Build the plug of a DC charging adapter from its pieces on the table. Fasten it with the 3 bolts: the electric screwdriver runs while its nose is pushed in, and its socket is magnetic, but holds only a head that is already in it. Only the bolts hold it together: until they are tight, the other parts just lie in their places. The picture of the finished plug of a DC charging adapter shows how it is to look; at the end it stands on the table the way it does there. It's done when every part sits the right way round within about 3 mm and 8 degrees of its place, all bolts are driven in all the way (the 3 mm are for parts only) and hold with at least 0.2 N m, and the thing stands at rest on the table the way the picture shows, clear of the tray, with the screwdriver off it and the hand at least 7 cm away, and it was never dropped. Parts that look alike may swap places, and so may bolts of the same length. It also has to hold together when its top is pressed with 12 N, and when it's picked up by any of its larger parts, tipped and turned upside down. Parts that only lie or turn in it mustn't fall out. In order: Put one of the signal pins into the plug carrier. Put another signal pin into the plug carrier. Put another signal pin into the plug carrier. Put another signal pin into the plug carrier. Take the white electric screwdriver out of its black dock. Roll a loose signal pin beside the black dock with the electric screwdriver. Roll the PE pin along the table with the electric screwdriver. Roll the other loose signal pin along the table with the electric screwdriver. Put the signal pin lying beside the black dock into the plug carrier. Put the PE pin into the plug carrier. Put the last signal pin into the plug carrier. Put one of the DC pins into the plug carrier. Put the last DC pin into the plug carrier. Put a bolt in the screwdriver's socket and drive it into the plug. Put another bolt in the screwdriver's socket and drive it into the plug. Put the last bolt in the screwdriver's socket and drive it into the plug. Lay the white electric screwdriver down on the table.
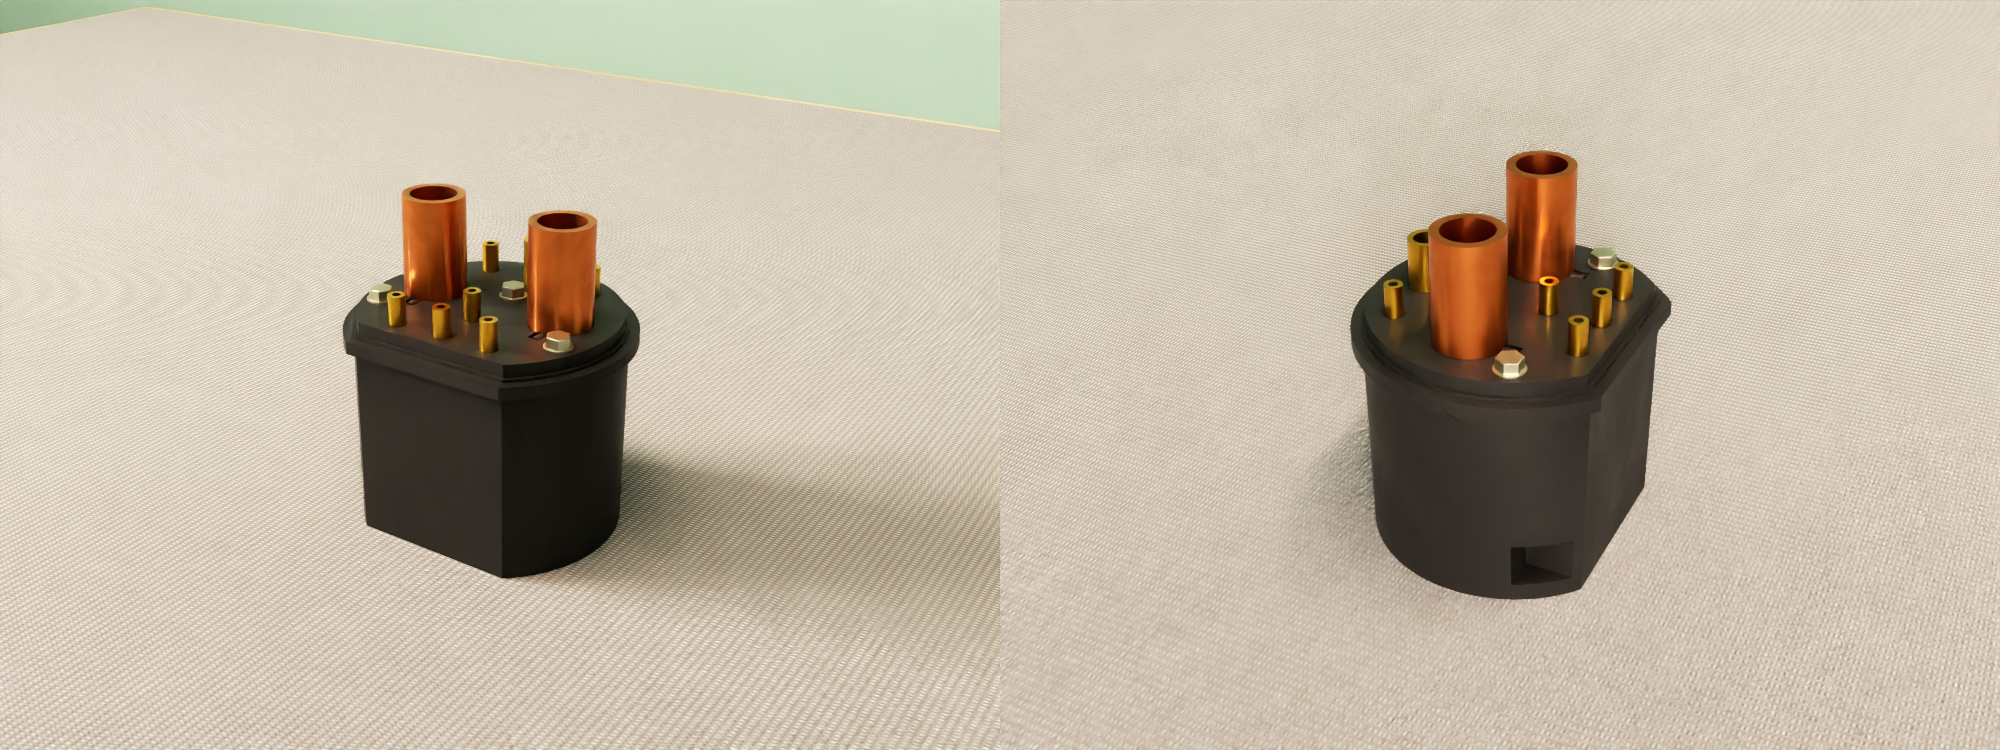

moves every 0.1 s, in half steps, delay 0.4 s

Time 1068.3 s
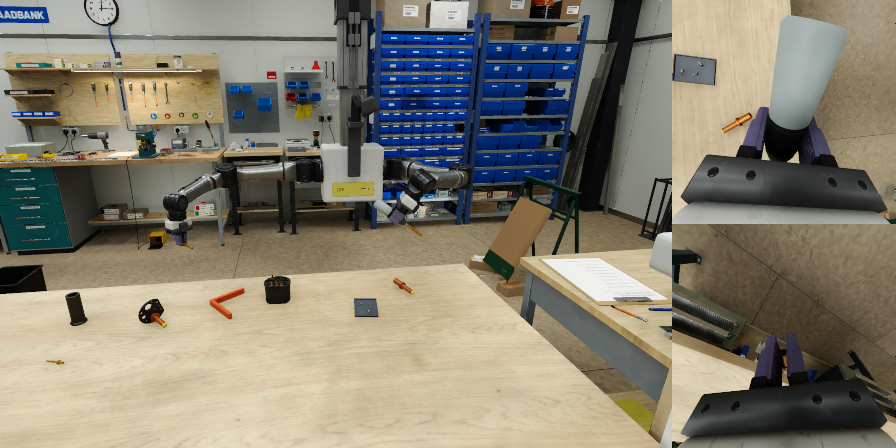C519 R331650637501600501562498578010e365589710 L549613603443582507509498600038e628584662

R561472470513472520500
R564470471512472521500
R562470472510472522500
R564470471510472522500
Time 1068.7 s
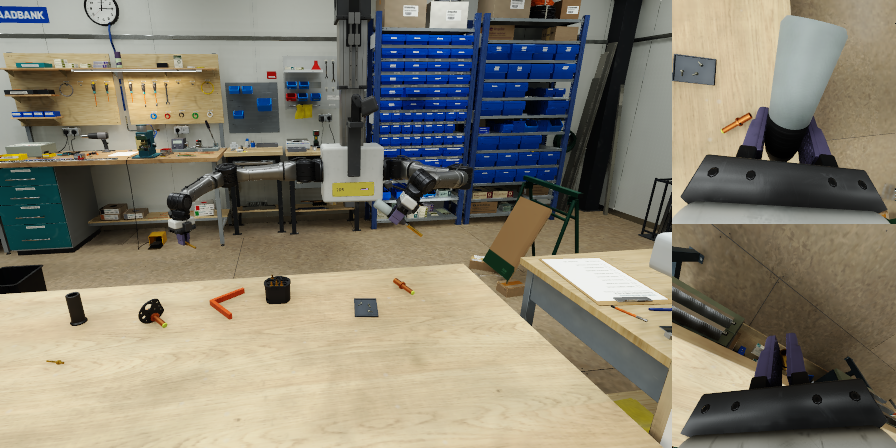C519 R335648635496600504557499582010e365589710 L549613603443582507509498600038e628584662

R563468469509472525500
R562468468506472524500
R565470468505472525500
R563472469505474525500
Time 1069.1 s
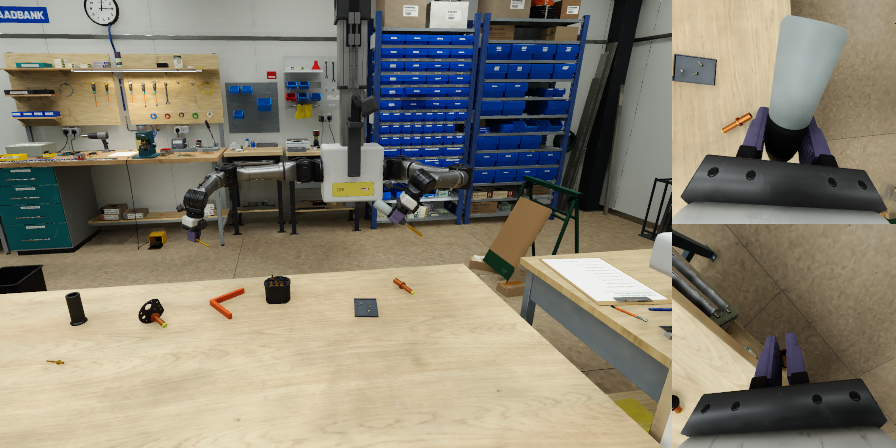C519 R349642629478597510539499592010e366588706 L549613603443582507509498600038e628584662

R563474469503474526500
R564476467502472524500e517488461
R564480467500472525500
R563482465500472525500
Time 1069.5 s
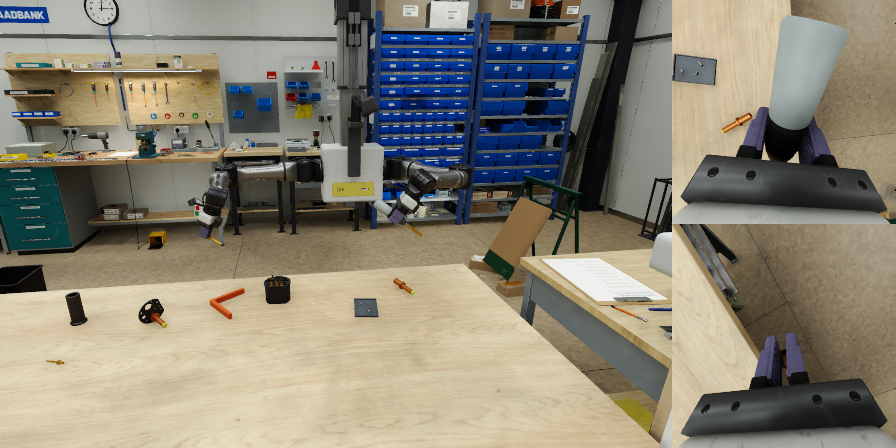C519 R362635622458590509519499598010e368587700 L549613603443582507509498600038e628584662

R565486464498472524500
R565486461496472525500
R566490463496472525500
R566492463493472524500e527490455
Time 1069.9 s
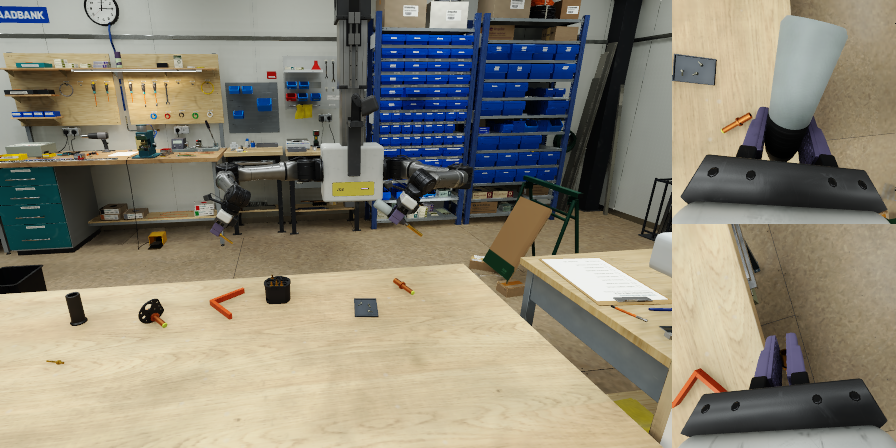C519 R376630615441580500498499600010e371585691 L549612603443582507509498600038e628584662

R566492463492472523500
R567492465490472524500
R566498466490472524500
R566500463488472523500
